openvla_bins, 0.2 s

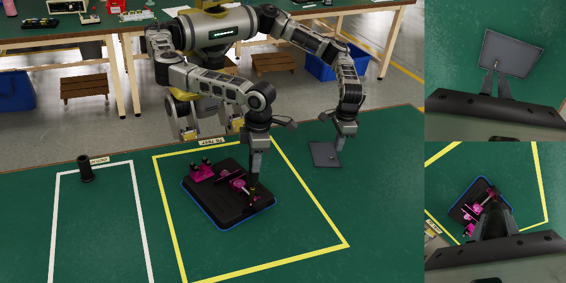R 116 59 1002, 0 80 60, 7 60 -80, 34. L 441 15 1278, 0 80 60, -2 -60 80, 12. Base. Camera 841, 0 -80 -60

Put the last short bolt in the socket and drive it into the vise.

128 129 129 128 128 128 56 128 131 130 128 128 128 27 128 128 128
